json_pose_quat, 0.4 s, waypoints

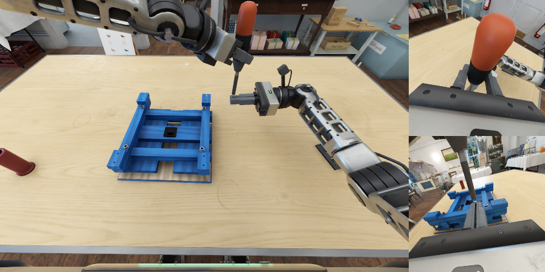R 514 -93 134, 1 100 -6, 100 -1 0, 2. L 517 -93 272, 42 -76 -50, -87 -48 1, 36. Base. Head 0 52. Camera 115 0 459, 61 0 -79, 0 -100 0
{"right": {"position": [0.514, -0.093, 0.134], "rotation": [0.482, -0.518, -0.514, -0.485], "gripper": 0.002}, "left": {"position": [0.517, -0.093, 0.272], "rotation": [0.256, 0.747, -0.438, 0.429], "gripper": 0.036}, "base": [0.000, 0.000, 0.000], "head": [0.001, 0.909]}

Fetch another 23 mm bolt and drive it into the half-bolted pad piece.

{"right": {"position": [0.513, -0.093, 0.135], "gripper": 0.000}, "left": {"position": [0.517, -0.089, 0.264], "rotation": [0.256, 0.747, -0.438, 0.430], "gripper": 0.026}}
